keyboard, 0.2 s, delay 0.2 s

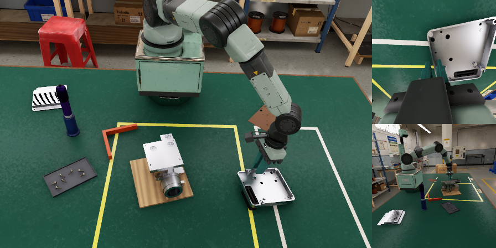R 283 825 653, -19 98 -4, 26 1 -97, 16. Camera 869, 3 70 72, 100 -5 0

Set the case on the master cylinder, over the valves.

> d1 f1
